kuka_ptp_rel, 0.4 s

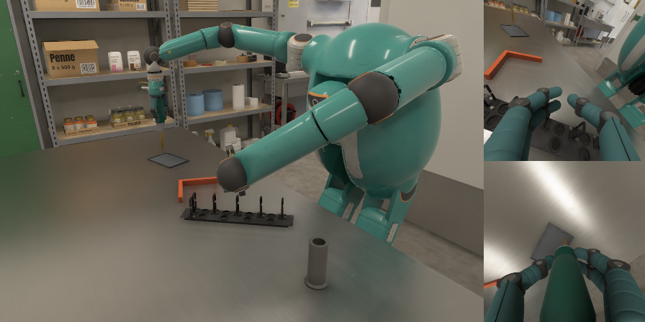R joints 87 92 -92 67 -70 75 -59, 459 -605 925, 0 0 -100, -65 -76 0, 27, tips 0 -22 145, 12 22 146, -12 22 146. L joints 93 37 -105 65 -8 69 168, 439 -11 865, -52 -71 -47, -85 47 23, 8, tips 0 13 146, 12 -12 147, -12 -12 147. Torso joints 462. Base. Camera 889 732 1259, -48 -80 -36, -85 52 -2

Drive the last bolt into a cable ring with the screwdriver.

R: PTP_REL {A1 -0.85, A2 0.30, A3 -0.15, A4 1.25, A5 0.00, A6 -1.25, A7 0.59}
R: GRIP(11.7)
R: SET_middle({middle_x 0.0, middle_y -0.3, middle_z -1.1})
L: GRIP(8.2)
